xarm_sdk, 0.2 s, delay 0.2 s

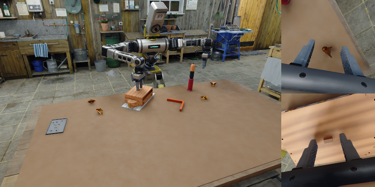R 458 -241 866, 0 0 -100, 75 -66 0, 47. L 330 401 942, 0 0 -100, -71 70 0, 55. Base. Camera 1628 -569 1407, -86 25 -44, 28 96 0
right.set_servo_cartesian([458.3, -241.2, 866.3, 179.9, -0.1, 48.4])
right.set_gripper_position(366)
left.set_servo_cartesian([330.2, 400.9, 942.2, 179.9, 0.0, -134.6])
left.set_gripper_position(425)
base.move(0.0, 0.0, 0.0)

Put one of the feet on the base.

right.set_servo_cartesian([458.0, -242.2, 899.2, 179.9, -0.1, 48.4])
right.set_gripper_position(400)
left.set_servo_cartesian([330.1, 400.9, 942.1, 179.9, 0.0, -134.7])
